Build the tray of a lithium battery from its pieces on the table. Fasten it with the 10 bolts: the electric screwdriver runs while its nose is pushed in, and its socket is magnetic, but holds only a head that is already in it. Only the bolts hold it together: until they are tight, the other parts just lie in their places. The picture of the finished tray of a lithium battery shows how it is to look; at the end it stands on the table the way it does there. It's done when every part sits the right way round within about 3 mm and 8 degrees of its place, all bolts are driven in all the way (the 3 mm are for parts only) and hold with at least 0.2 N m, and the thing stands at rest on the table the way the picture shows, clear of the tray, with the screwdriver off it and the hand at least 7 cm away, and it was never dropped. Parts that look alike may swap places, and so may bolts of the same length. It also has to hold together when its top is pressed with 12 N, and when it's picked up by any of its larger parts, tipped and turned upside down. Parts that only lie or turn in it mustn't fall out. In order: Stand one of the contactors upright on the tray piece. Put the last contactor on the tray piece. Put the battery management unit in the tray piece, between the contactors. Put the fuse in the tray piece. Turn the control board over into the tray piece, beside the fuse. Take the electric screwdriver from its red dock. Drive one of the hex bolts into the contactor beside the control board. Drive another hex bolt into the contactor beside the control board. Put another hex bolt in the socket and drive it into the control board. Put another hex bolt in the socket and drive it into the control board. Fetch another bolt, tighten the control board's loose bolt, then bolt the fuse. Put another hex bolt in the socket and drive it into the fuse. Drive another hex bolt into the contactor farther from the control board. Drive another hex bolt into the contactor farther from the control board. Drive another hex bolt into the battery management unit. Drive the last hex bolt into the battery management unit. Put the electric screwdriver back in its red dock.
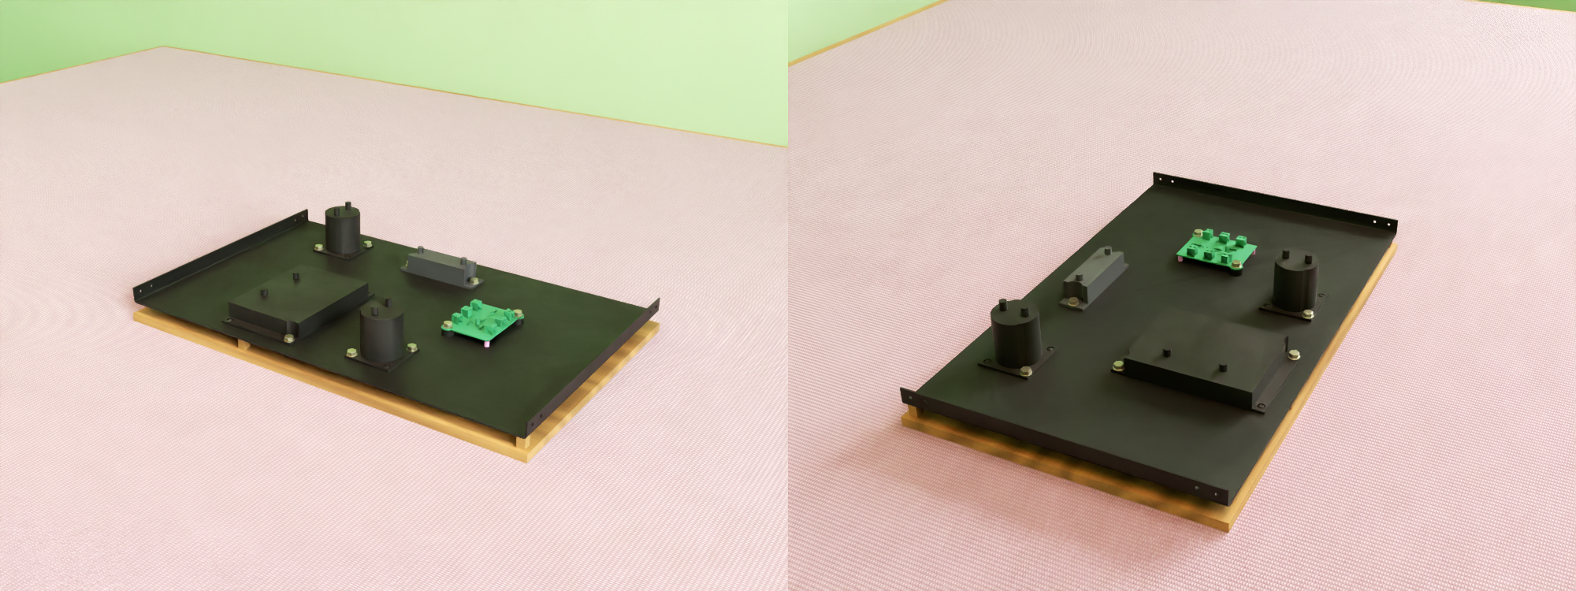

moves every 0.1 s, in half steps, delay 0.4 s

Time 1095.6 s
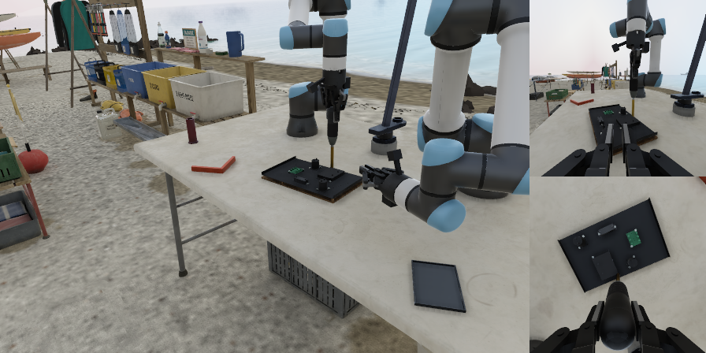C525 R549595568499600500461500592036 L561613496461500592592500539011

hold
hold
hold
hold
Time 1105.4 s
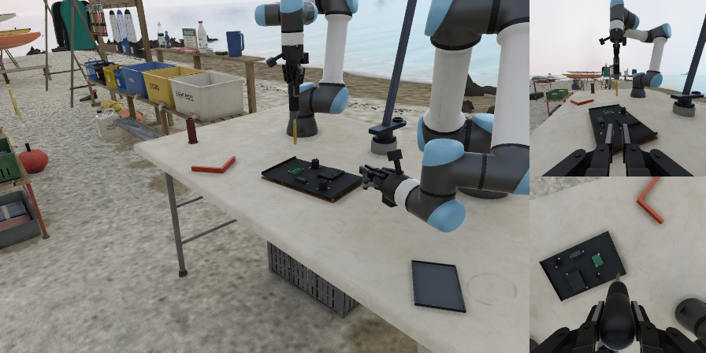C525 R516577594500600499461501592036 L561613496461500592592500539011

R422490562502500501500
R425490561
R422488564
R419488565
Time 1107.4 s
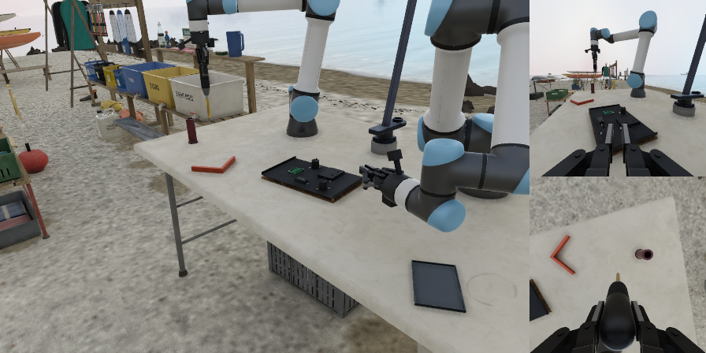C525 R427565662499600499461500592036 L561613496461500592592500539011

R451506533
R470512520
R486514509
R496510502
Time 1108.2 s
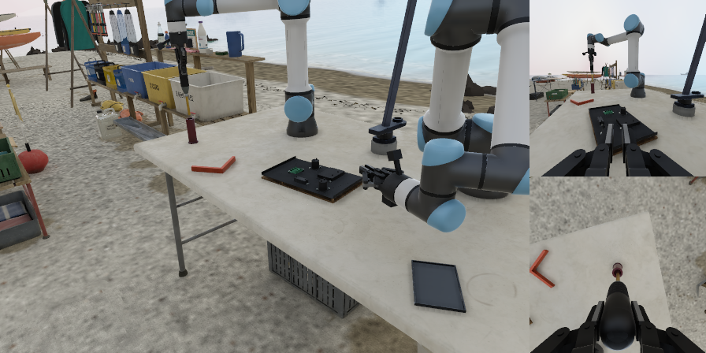C525 R404566679500600499461501592036 L561613496461500592592500539011

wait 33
R500500500
R500504500
R502508501
R503512500
R501514498
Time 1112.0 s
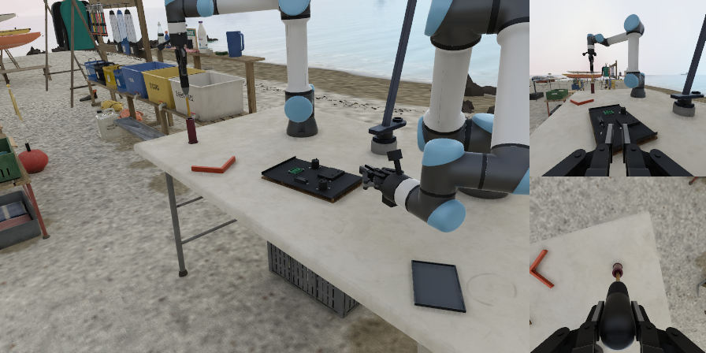C525 R404567679499600499461500592036 L561613496461500592592500539011

R501514498
R501512498
R500508497
R500504500
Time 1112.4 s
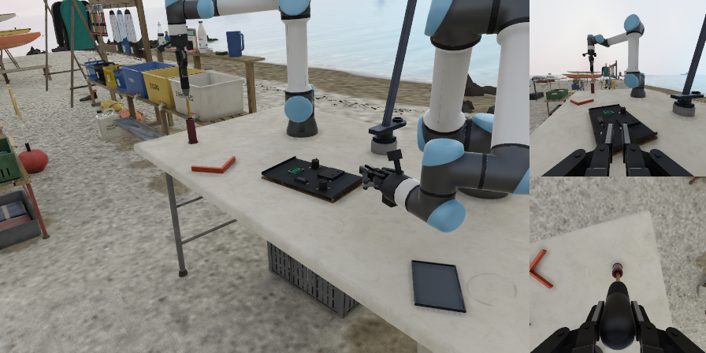C525 R405570679500600499461500592036 L561613496461500592592500539011

hold
hold
hold
hold
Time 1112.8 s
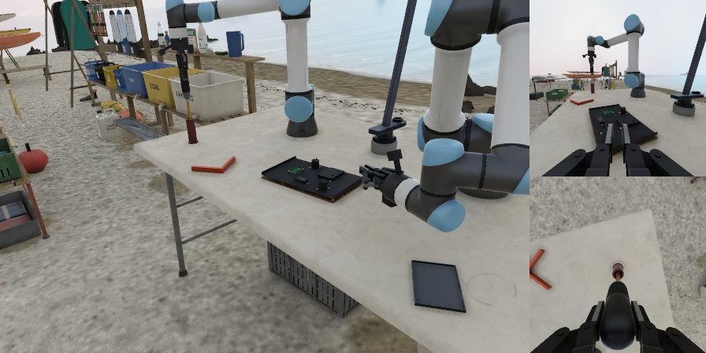C525 R405572679499600499461500592036 L561613496461500592592500539011

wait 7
R500508500
R501522498
R500538500
R500548503
R498554503
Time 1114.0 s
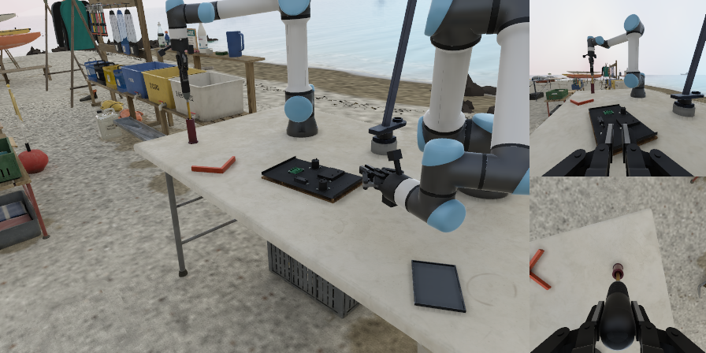C525 R405573679499600499461500592036 L561613496461500592592500539011

R497554500
R499548502
R500540503
R502530501
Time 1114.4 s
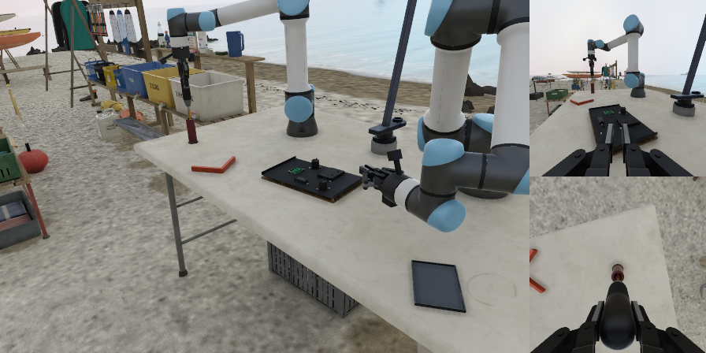C525 R405582679500600499461501592036 L561613496461500592592500539011

R501522498
R501514498
R503512500
R502508501
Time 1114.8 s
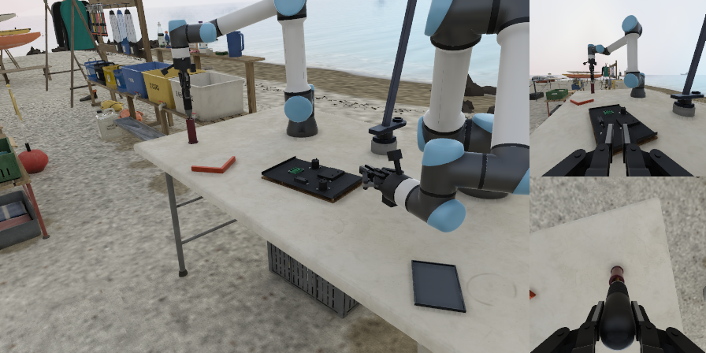C525 R404593679500600499461501592036 L561613496461500592592500539011

R500504503
hold
hold
hold
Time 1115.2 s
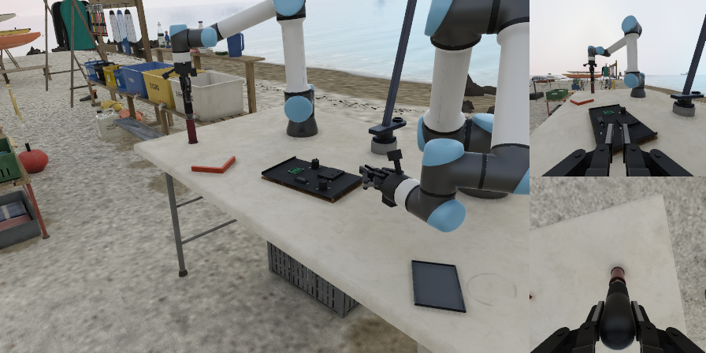C525 R405597679499600499461501592036 L561613496461500592592500539011

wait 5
R502504501503502500524
hold
hold
hold
hold
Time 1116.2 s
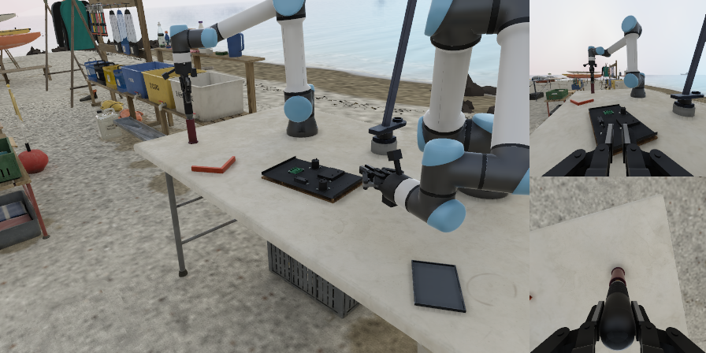C525 R405597679499600498461501592037 L561613496461500592592500539011

hold
hold
R500496500
R500492500
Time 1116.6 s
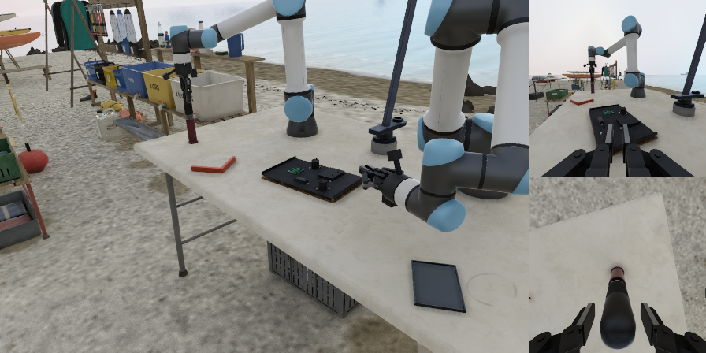C525 R405597679499600499462500592060 L561613496461500592592500539011

R500476500
R501458498
R503440500
R503434502
R503436502
R502450501
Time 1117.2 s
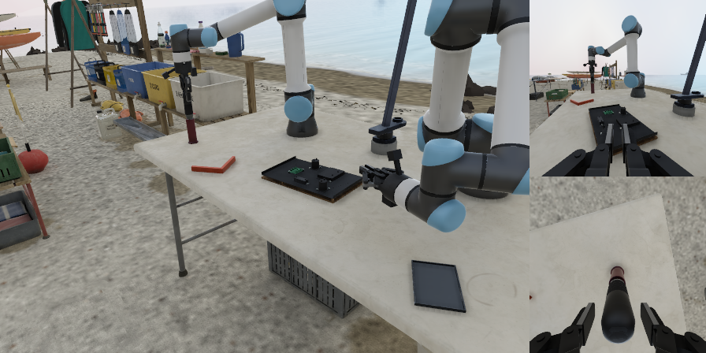C525 R405595679499600499462500592060 L561613496461500592592500539011

R500470500
R500490500
hold
hold
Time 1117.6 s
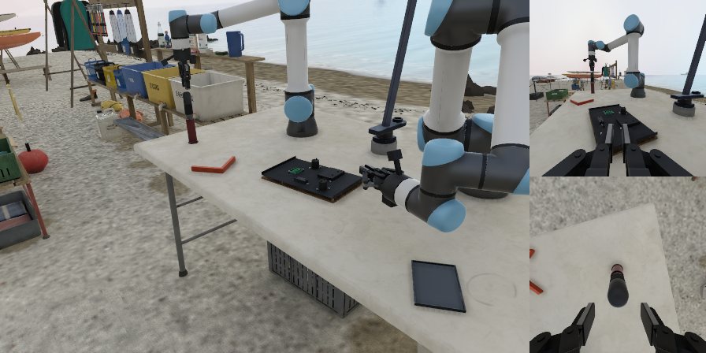C525 R406581679499600500462500592060 L561613496461500592592500539011

hold
hold
hold
hold
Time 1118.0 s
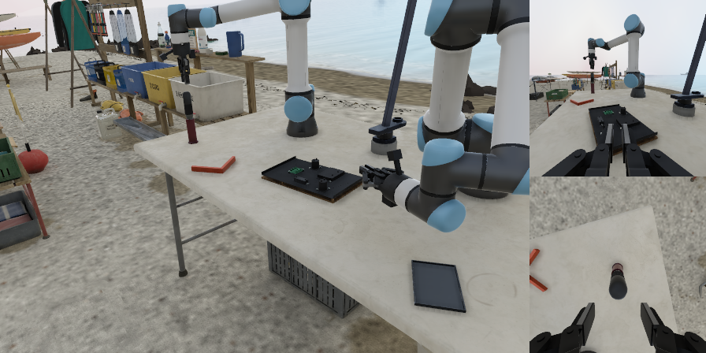C525 R406577679499600499462500592060 L561613496461500592592500539011

hold
hold
hold
hold
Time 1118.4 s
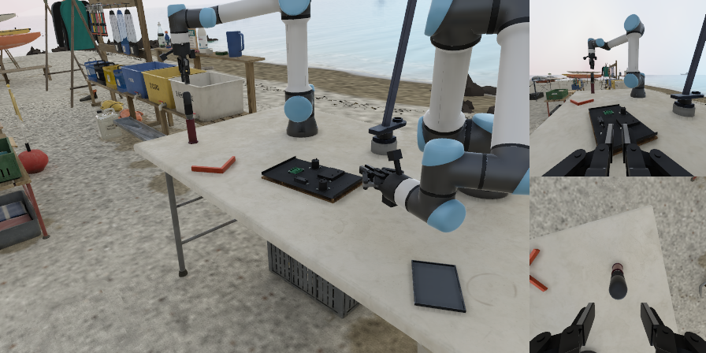C525 R406577679499600499462500592060 L561613496461500592592500539011

hold
hold
hold
hold
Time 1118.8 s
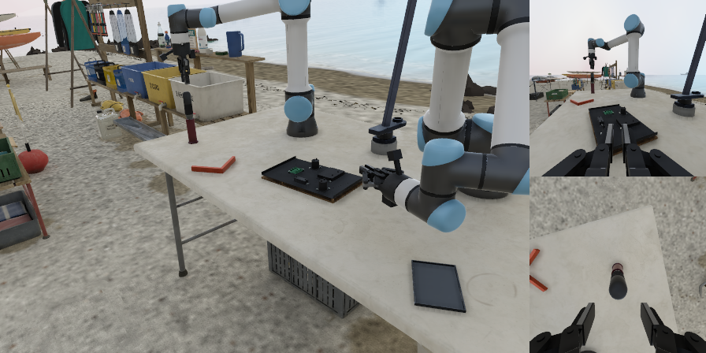C525 R406577679499600499462500592060 L561613496461500592592500539011

done
